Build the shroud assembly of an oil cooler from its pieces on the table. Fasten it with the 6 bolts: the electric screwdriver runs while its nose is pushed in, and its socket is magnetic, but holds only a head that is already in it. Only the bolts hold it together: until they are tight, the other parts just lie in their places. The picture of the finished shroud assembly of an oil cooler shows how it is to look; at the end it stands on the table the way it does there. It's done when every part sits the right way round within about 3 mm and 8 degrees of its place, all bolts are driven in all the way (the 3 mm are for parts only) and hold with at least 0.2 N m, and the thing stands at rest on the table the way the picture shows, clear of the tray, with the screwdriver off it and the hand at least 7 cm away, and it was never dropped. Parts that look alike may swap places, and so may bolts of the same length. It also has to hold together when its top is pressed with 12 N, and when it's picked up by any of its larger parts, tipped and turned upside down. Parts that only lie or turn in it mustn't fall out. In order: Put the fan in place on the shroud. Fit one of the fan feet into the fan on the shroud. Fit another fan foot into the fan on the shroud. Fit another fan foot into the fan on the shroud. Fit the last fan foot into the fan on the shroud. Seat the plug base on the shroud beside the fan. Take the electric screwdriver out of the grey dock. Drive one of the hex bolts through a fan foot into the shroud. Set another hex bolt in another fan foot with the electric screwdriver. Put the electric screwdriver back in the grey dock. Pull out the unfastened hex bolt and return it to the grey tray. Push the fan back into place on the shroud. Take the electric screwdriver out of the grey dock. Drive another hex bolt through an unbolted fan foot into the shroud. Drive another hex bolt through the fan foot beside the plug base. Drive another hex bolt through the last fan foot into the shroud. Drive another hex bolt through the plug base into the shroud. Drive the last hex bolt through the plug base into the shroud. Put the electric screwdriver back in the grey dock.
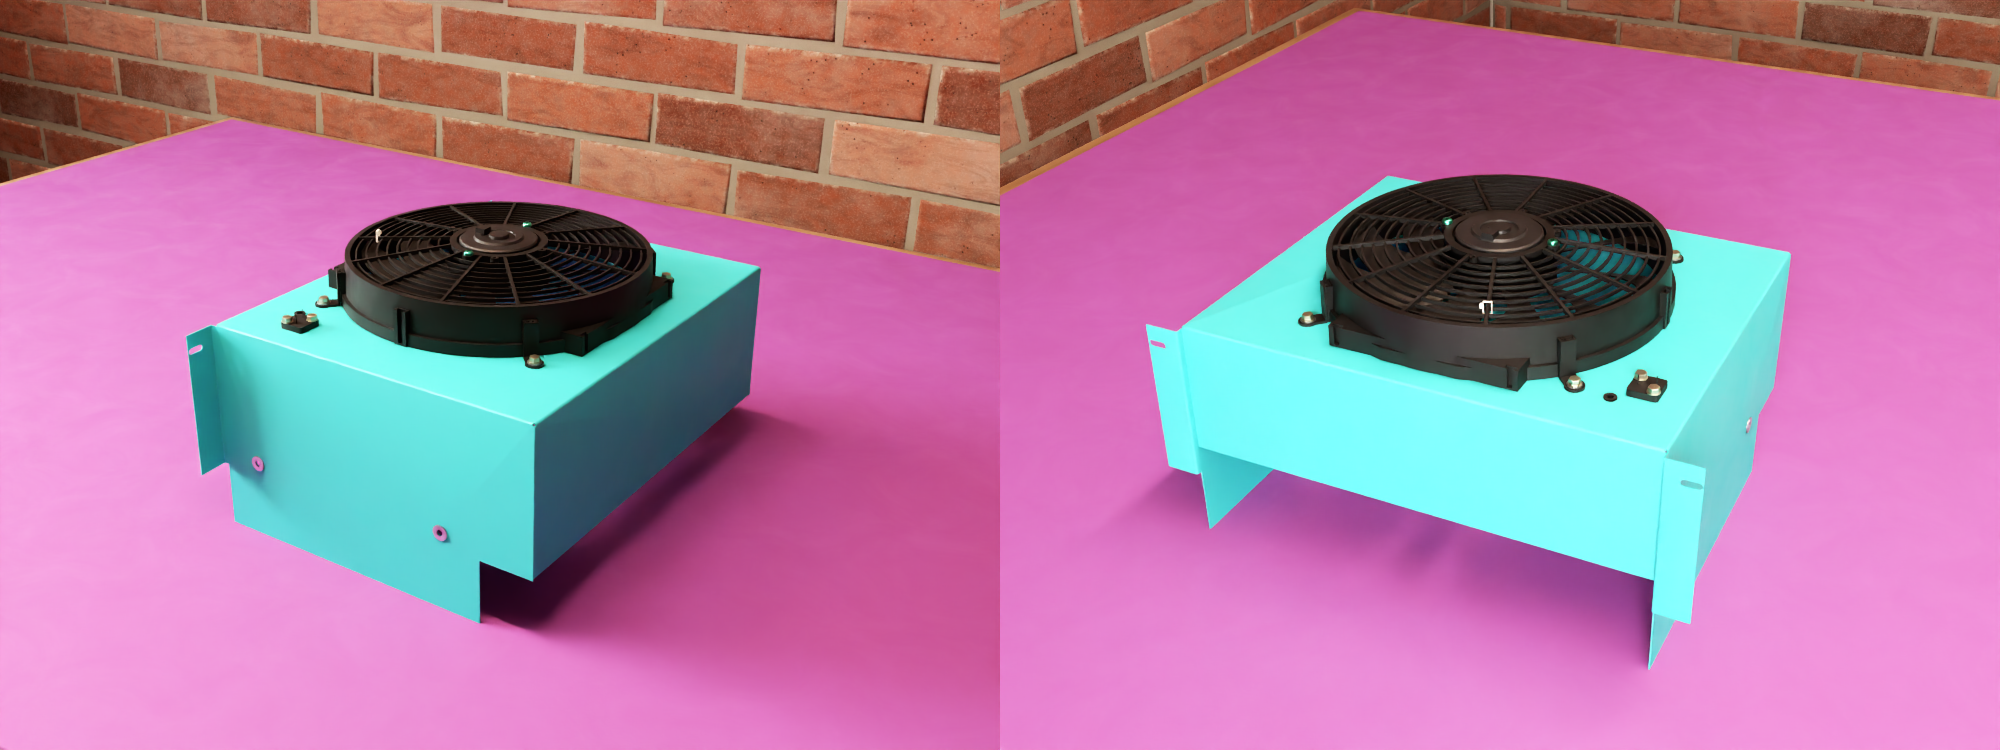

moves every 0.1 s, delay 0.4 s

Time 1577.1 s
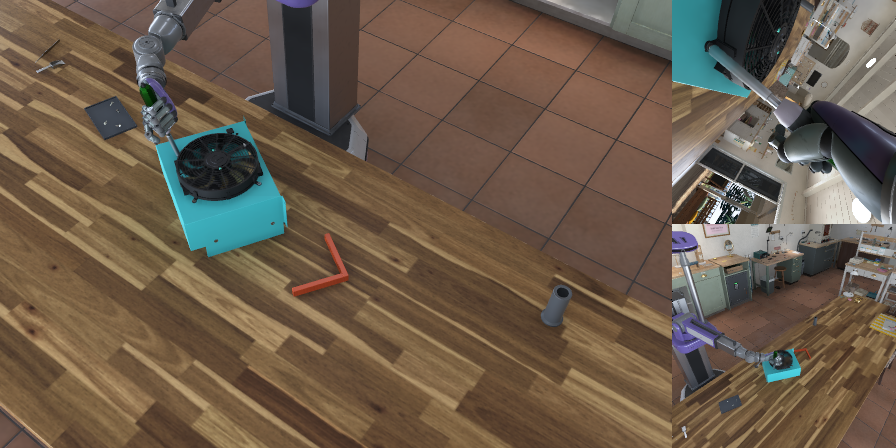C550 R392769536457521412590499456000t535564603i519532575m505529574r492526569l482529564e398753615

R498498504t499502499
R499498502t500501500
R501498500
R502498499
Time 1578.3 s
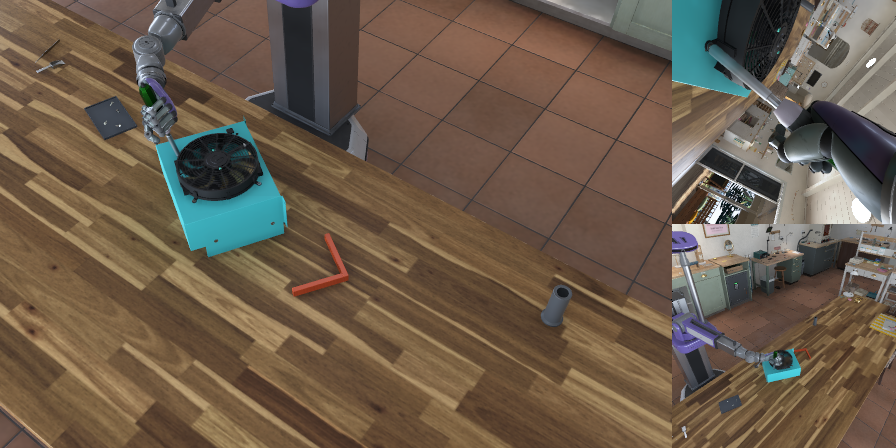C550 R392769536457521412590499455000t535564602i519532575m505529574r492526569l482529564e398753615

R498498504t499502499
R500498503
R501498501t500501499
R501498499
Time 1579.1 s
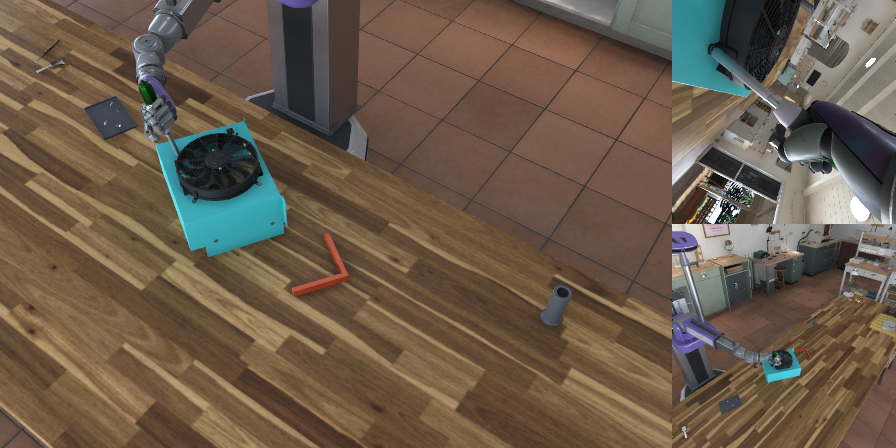C550 R391769537456521412589499455000t535564602i519532575m505529574r492526569l481529564e398753616

hold
Rt498502499
hold
Rt498502499
hold
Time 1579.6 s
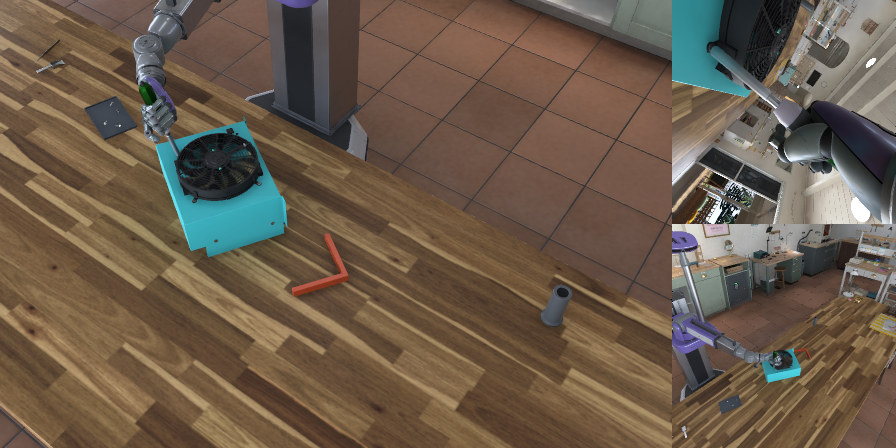C550 R392769537456521412589499455000t535564602i519532575m505529574r492526569l482529564e398753616

Rt499503499
hold
hold
Rt498503498
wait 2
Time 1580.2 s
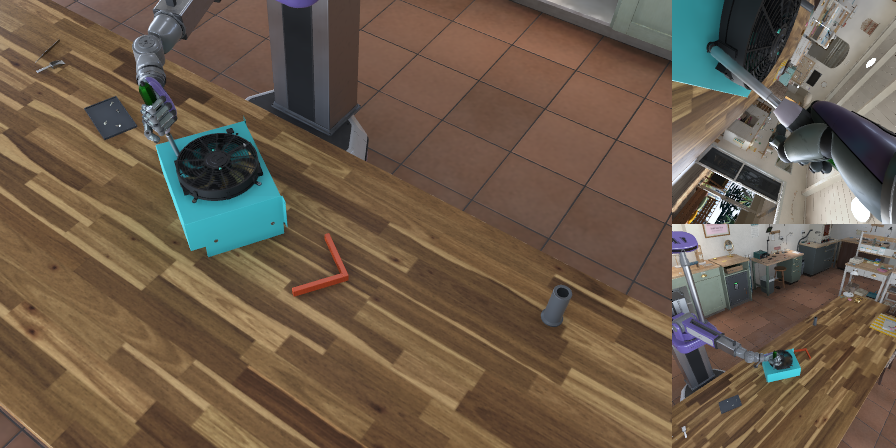C550 R392769537456521412589499455000t535565602i518532575m505529574r492526569l482529564e398753616

hold
hold
Rt499503498
hold
hold
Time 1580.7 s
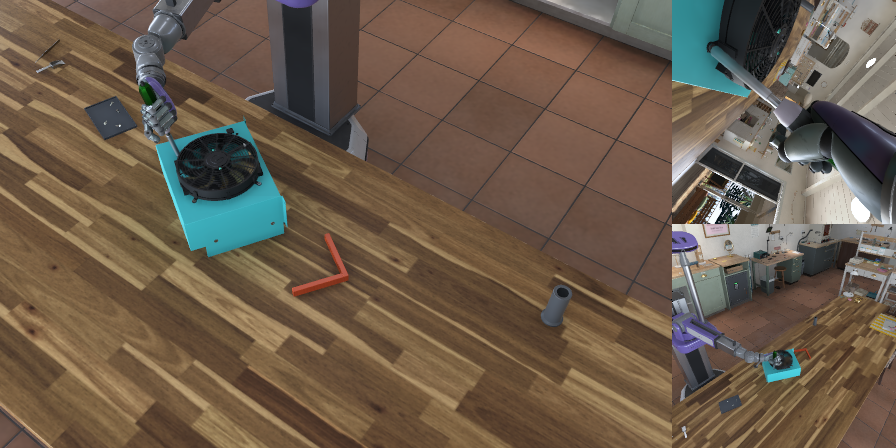C550 R392769537456521412589499455000t534565602i518533575m505529574r492526569l482529564e398753616

hold
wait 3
R501498500
R501498499
R501498499l502501493
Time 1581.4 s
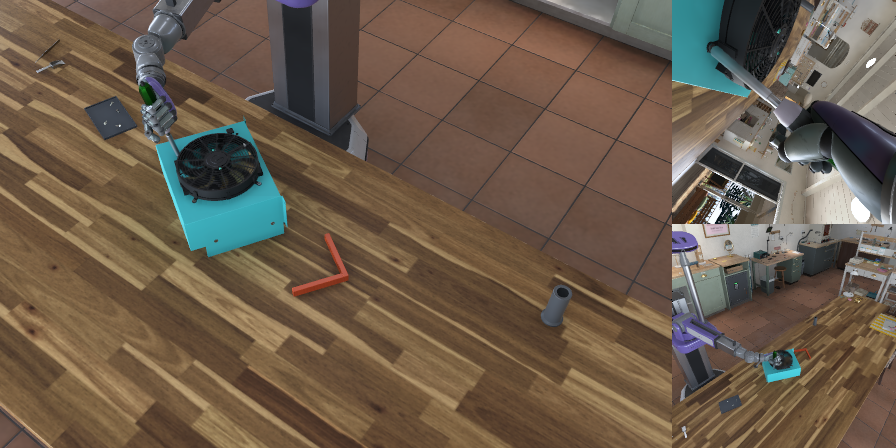C550 R392769537456521412589499455000t534565602i518533575m505529574r492526569l482529564e398753616

hold
R499498503
R499498505
R499498505
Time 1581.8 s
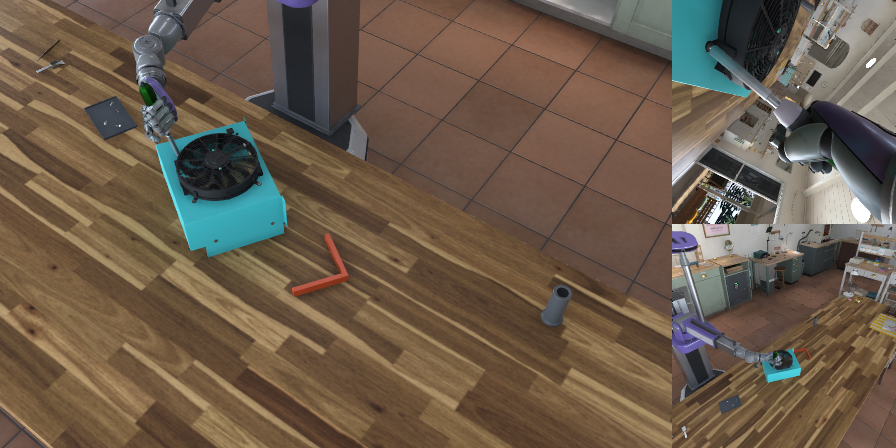C550 R392769536457521412590499455000t534565602i518532575m505529574r492526569l482529564e398753615

R499498505
R498498505
Rt499502499
R500498501t500501500
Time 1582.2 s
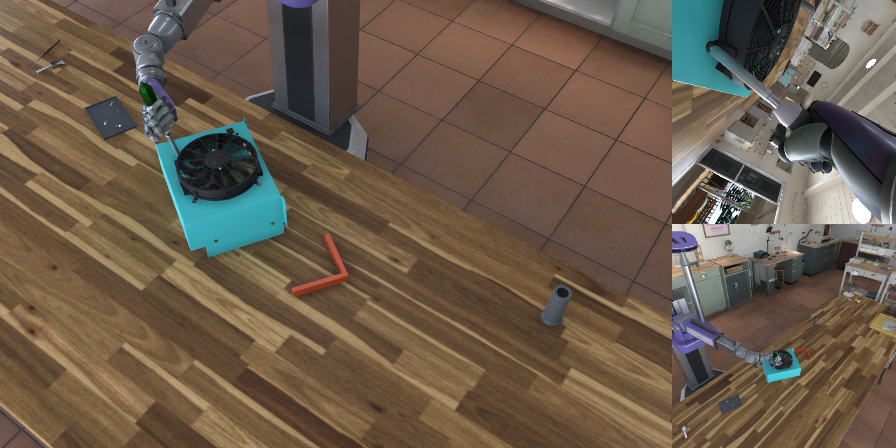C550 R392769537457521412590500456000t534565602i518533575m505529574r492526569l482529564e398753616

R501498499t500501500
R502498498t499500500
R502498498t499501499
R501498498t499501499
